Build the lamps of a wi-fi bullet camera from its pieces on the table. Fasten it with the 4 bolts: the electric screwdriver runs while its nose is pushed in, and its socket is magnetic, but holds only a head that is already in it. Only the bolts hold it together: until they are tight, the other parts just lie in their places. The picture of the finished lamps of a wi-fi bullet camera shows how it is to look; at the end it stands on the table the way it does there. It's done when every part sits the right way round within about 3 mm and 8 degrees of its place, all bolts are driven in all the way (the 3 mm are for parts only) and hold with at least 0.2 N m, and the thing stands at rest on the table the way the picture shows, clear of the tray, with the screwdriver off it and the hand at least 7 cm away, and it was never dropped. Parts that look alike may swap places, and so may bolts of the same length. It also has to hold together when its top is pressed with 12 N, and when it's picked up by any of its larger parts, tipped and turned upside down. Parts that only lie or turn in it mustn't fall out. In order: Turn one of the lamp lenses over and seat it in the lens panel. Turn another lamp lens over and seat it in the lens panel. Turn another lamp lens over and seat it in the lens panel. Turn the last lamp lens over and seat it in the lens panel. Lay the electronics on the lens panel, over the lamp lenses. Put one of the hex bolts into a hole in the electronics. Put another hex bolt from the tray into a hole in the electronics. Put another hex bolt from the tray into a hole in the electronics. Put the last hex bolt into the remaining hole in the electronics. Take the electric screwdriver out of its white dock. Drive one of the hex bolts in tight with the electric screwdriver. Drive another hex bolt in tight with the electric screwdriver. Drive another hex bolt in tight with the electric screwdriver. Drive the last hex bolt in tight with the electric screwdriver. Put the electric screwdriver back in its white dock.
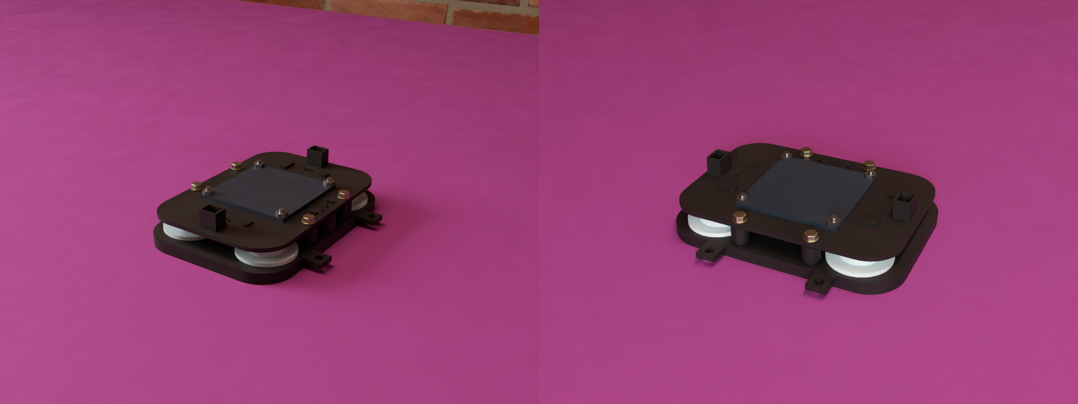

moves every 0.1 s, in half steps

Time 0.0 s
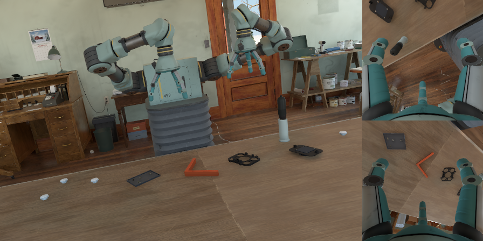C514 R485540532500600500599500513142t500418647i571541647m429541647e417496544 L567535572500600500401500486142t500582647i571459647m429459647e617507610

R497498502 L497498502
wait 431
R493500501500498500500t500507500i494497500m506497500 L494496499t500493500i494503500m506503500
R478508497500492500500t500512500i490494500m510494500 L485494491t500488500i489506500m511506500e491488489
R454518493500486500500t500511500i490494500m510494500 L475492481t500489500i490506500m510506500
R426532489500478500500t500509499i491495499m509495499 L465490471t500491500i491506500m509506500
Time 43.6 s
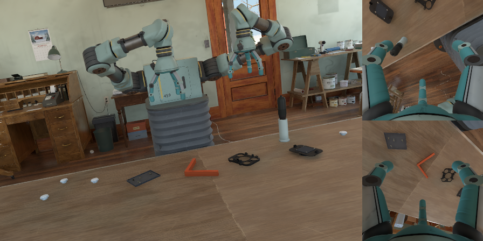C514 R483541531500600500599500516126t500429647i562535647m438535647e415497544 L566535571500600500401500486126t500571647i561464647m439464647e616506609

R401540486499470498500t500506500i491495500m509495500 L460490465t500494500i491506500m509506500
R384548482499464498500t500505500i490495500m510495500 L463492468t500495500i490506500m510506500
R374552482500460500500t500505500i490494500m510494500 L470492475t500495500i490505500m510505500
R371556481500458500500t500507500i490494500m510494500 L482494486t500493500i490505500m510505500
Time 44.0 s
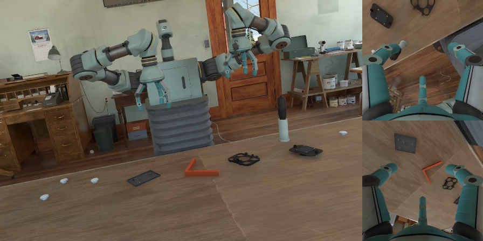C514 R467548529500600500594500533105t500436647i551529647m449529647e400502546 L561534566500600500401500486104t500564647i551471647m449471647e613504603

R370556483500456500500t500508500i490494500m510494500 Lt500492500i490505500m510505500
R370556480500456500500t500508500i490494499m510494499 Lt500492500i490506500m510506500
R369554478500456500500t500508500i490494495m510494495 Lt500492500i490506496m510506496
R366556478500456500500t500508500i490494491m510494491 Lt500492499i490506491m510506491
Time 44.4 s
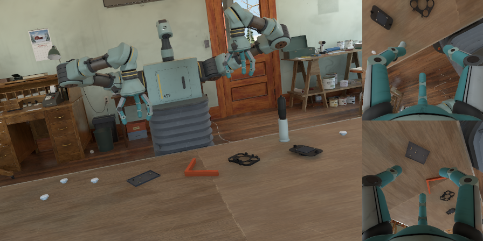C514 R447557526501600500584499554079t500446647i538522645m462522645e382507552 L560533565500600500401500486080t500554647i539477646m461477646e612503602

R364556479500458500500t500509500i488493487m512493487 Lt500491499i489506487m511506487
R364560482500458500500t500511496i491495490m509495490 Lt500489496i490506489m510506489
R365562484498458501500t500512492i496498494m504498494 Lt500488493i490506494m510506494
R366564485498456501500t500512488i498499498m502499498 Lt500488490i491506498m509505498
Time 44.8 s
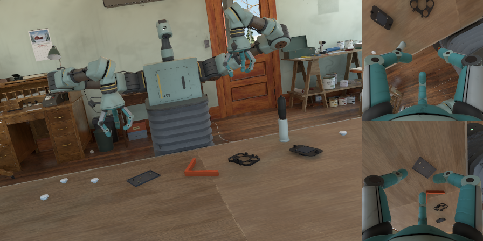C514 R426566522501600501570499571052t500459643i526515633m474515633e368513561 L560533565500600500401500486051t500541643i526485633m474485633e612503601

R368562484498456501500t500511490i498499499m502499499 Lt500488489i495503499m505503499
R370562483498456501500t500510498i492495497m508495497 Lt500490493i495503500m505503500
R373560480500456500500t500509502i485491492m515491492 Lt500492497i496502500m504503500
R372558479500458503500t500512499i482490489m518490489 Lt500494499
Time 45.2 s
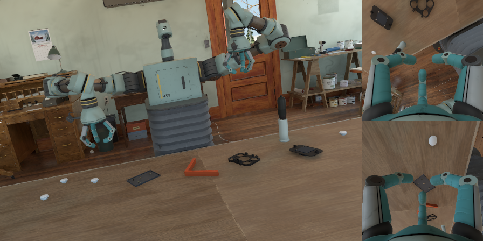C514 R406576519501600501551499586033t500472637i520511630m480511630e357519570 L560533565500600500401500486032t500528633i519489633m481489633e612503601

R372556479498458501500t500493501i506504503m494504503 Lt500495500m502501500
R370556480498458501500t500494497 Lt500496500
R371556481498456501500 Lt500497499i499501499m502501499
R371558481498456501500t500500496 Lt500496498i495503497m505503497
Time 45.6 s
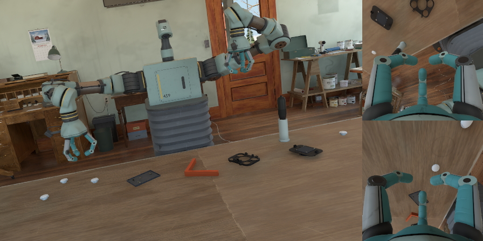C514 R389584516501600501534499594038t500470635i522513631m478513631e352523577 L560533565500600500401500486026t500523633i517490633m483490633e612503601

R371558481498456501500 Lt500494497i492505495m508505495
R372558479500456500500 Lt500494497i492505495m508504495
R374558479500456500500 Lt500500501i503498502m496498502
R383554480498454501500e504514492 Lt500502503i506496504
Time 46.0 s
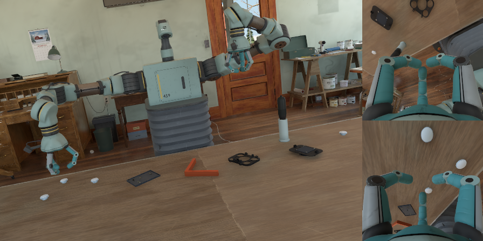C514 R369594513501600501511499599044t500470632i525515633m475515633e350527580 L559533565500600500401500486010t500517630i510495628m490494628e612503601

R394552484498458501500
R412548488498468501500 Lt500501501
R430548491498480501500
R455550495
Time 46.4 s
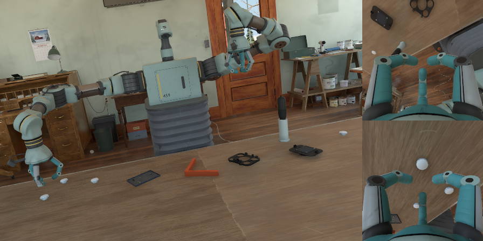C514 R351603510501600501489499599044t500470632i525515633m475515633e351530578 L559533565500600500401500486022t500519632i516490632m483491632e612503601

R475544497498494501500
R490530500
hold
hold
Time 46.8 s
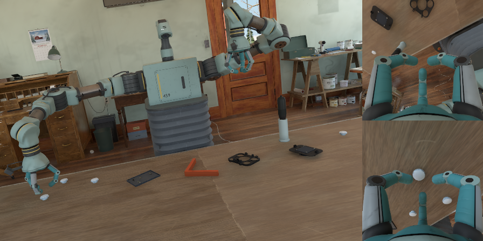C514 R348610510501600501486499599044t500470632i525515633m475515633e351532577 L559533565500600500401500486022t500519632i517490632m483491632e612503601

hold
hold
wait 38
R502500499
R504508492
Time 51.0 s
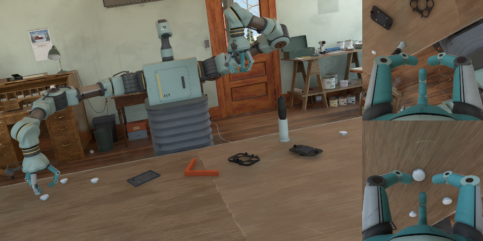C514 R348610509500600501486499599044t500470632i525515633m475515633e351532577 L559533565500600500401500486022t500519632i517490632m483491632e612503601

R505518486
R506526485
R504528489
R502528496
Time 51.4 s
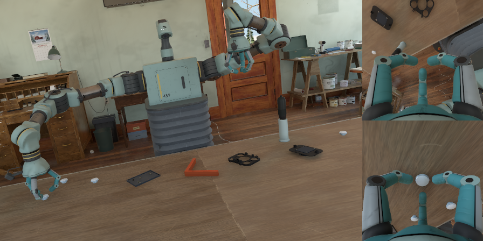C514 R348614507500600501486499599044t500470632i525515633m475515633e353534574 L559533565500600500401500486022t500519632i517490632m483491632e612503601

R501524502
R502516503
hold
hold
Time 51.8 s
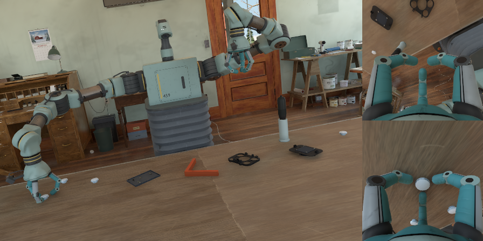C514 R348617507501600501486499599044t500470632i525515633m475515633e354536573 L559533565500600500401500486022t500519632i517490632m483491632e612503601

hold
Rt500503500i499499500m501499500
Rt500511500i491495500m509495500
Rt500502500i498499499m502499499
Rt500503499i496497498m504497498
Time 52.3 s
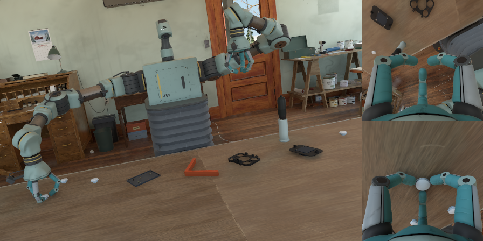C514 R348617507501600501486499599034t500476632i522513633m478513633e354536573 L559533565500600500401500486022t500519632i517490632m483491632e612503601

Rt500503498i495497497m505497497
Ri495497498m505497498
hold
Rt500502500i498499500
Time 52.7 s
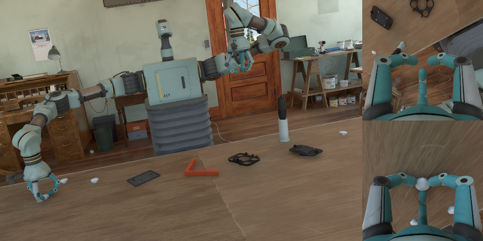C514 R348617507500600501486499599026t500479631i518510630m482510631e354536573 L559533565500600500401500486022t500519632i517490632m483491632e612503601

Rm502499499
Rt500503500i497498499m503498499
Rt500503499m504498499
Ri496498498
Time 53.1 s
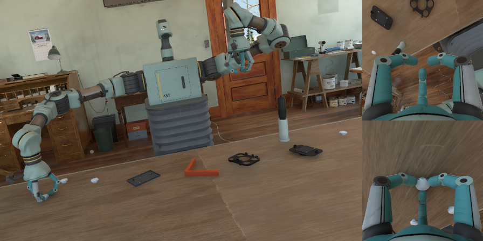C514 R348617507500600501486499599026t500479632i518511631m482511631e354536573 L560533565500600500401500486022t500519632i517490632m483491632e612503601

hold
hold
Rm504497498
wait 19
R501492502 L500498503500498503500
R501476502 L493496501502496516500
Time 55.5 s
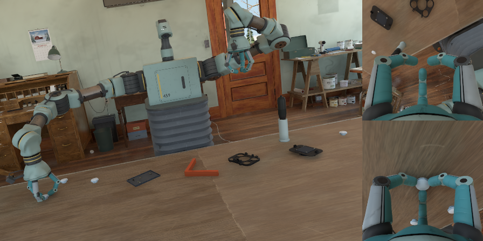C514 R348617507500600501486499599026t500479632i518511631m482510631e354536573 L559533565500600500401500486022t500519632i517490632m483491632e612503601

R510458503500500497500 L486494498503492530500
R535438506501500492500 L478494494505488549500
R567432508502500483500 L475494494507484561500
R598440512503500475500 L471494492509482569500
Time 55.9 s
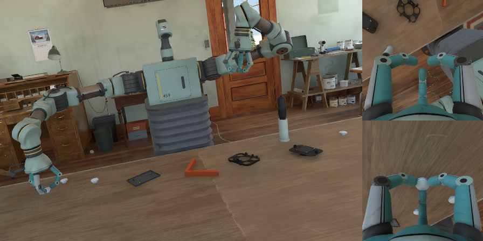C514 R352610507504600501486499599026t500479632i518511631m482510631e353533575 L556533564480598502404481481022t500519632i517490633m483491632e614510602

R615454514505500468500 L468496492508480572500
R628468517506500465500 L468494492507480573500
R633474518506500465500 L467494493507480573500
R639476518506500465500 L468494492508480575500
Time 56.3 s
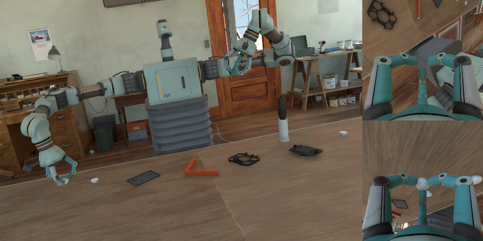C514 R373604510523597504486499599026t500479632i518511631m482510631e352532576 L549532562441580502423444469022t500519632i517490633m483491632e619524605

R642476519506500465500 L467494493509482574500
R643476518506500465500e509504485 L468494492509482574500
R642478516506500465500 L467494493508482572500
R639478516506500465500i496498499 L468494495509480574500e516564563
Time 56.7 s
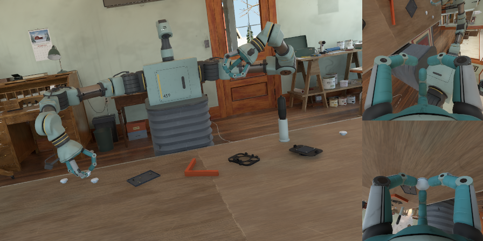C514 R396601512540592506486499599026t500479632i518511631m482510631e353533575 L543531561415552499453422459022t500519632i517490633m483491632e622537612

R638480517504500464500 L466496496509480574500
R639480518504500464500 L465496497509480574500
R640480520504500464500i496498498 L465496494507480571500
R642482519506502465500 L471496495506482559500
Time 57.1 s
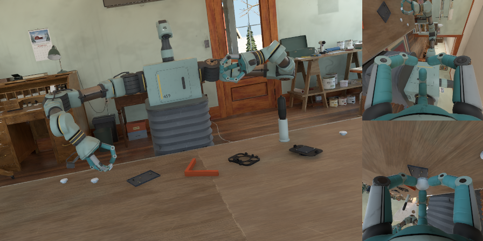C514 R418598514556582509486499599025t500479632i518510632m482510631e355535572 L537529560402517491490413452022t500519632i517490633m483491632e624545622

R642484519506502465500e527524469 L478496494506486546500
R640482520506500465500m504498498
R637478520504500466500 L492496499502496516500
R637478520504500466500
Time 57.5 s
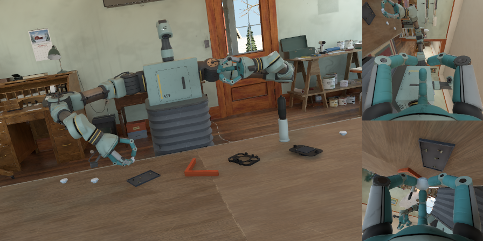C514 R440595517570571511486499599025t500479632i518510632m482510631e359539567 L535529559401501486506414450022t500519632i517490633m483491632e624550626

R638476517503500465500
R639476516504500464500 L500498503
R639478516504500464500
R640478520506502465500t500503499
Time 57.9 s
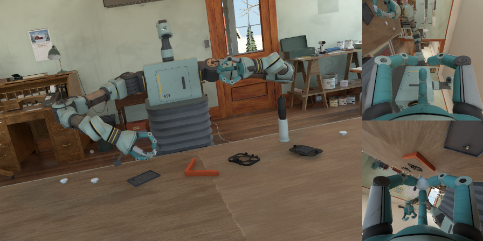C514 R462592519581557512485499599025t500479632i518510632m482510631e365545562 L535529559401500486507414450022t500519632i517490633m483491632e624550626

R640480523506502465500
R640480523506502465500
R640478523506500465500i496497497
R641478522503500465500e578560464
